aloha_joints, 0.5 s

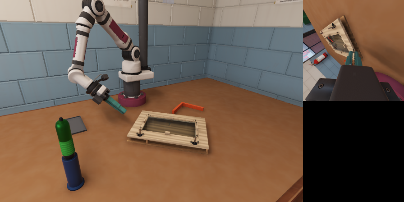R joints 65 41 119 25 72 -53, 236 -156 80, 37 64 -67, -80 -14 -58, 6. Camera 873 -397 426, -78 48 -40, 52 86 2
[1.136, 0.721, 2.072, 0.432, 1.249, -0.926, 0.07]

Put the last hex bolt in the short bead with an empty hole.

[1.081, 0.860, 2.123, 0.545, 1.397, -0.597, 0.00]
